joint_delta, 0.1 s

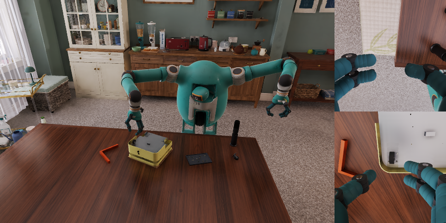R joints 68 82 -58 94 -92 89 139, 464 -432 191, 1 -10 -100, 36 93 -9, 39, tips 0 -29 145, 12 28 146, -12 27 147. L joints 73 112 -62 118 -72 84 -64, 330 440 275, 0 0 -100, 0 -100 0, 36, tips 0 28 130, 12 -26 131, -12 -26 130. Torso joints 481. Base. Camera 1596 -115 922, -89 -9 -46, -10 99 1

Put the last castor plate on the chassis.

R505502503499505508498500t500500500i500500500m500501499 L500500500500500500500501t500500500i500500500m500500500 B500500500
